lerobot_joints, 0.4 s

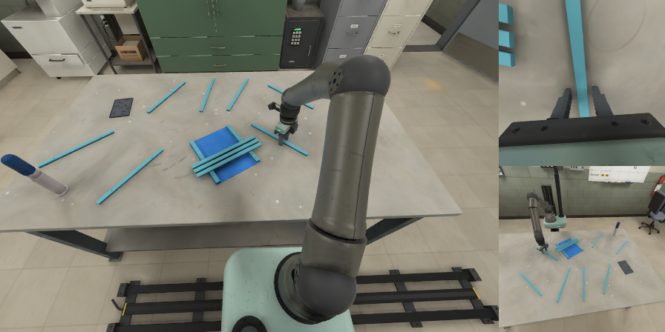R joints 13 45 16 92 -17 45 -40, 608 -18 12, 0 0 -100, 77 -64 0, 34. Torso joints 431. Base. Camera 4 149 671, 57 -1 -82, -2 -100 0
{"j1.pos": 13.1, "j2.pos": 45.2, "j3.pos": 16.3, "j4.pos": 92.0, "j5.pos": -16.7, "j6.pos": 45.5, "j7.pos": -39.7, "grip.pos": 31, "t1.pos": 430.6, "forward.pos": 0.0, "left.pos": 0.0, "turn_left.pos": 0.0}

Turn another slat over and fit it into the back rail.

{"j1.pos": 13.1, "j2.pos": 45.0, "j3.pos": 16.3, "j4.pos": 92.3, "j5.pos": -16.8, "j6.pos": 44.8, "j7.pos": -39.6, "grip.pos": 0, "t1.pos": 430.5, "forward.pos": 0.0, "left.pos": 0.0, "turn_left.pos": 0.0}
